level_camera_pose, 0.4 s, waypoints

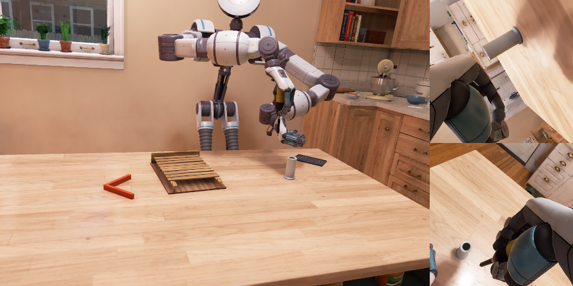R 287 247 1374, -3 99 15, 45 15 -88, 20, tips 22 39 153, 33 78 155, 9 80 154. L 445 408 1476, 92 18 -34, 37 -17 91, 0, tips 24 -50 133, 28 -64 135, 9 -54 88. Base. Camera 539, 2 29 96, 100 -8 0
R572562594497599515545515412020t500500500i500500500m500500500 L611602619592518466537483591000t500500500i500500500m500500500 B500500500

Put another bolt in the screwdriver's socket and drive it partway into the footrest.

R538567579499599517544516411005t500523492i499491497m499487495 L614605624594533488528447580000t500498499i500500499
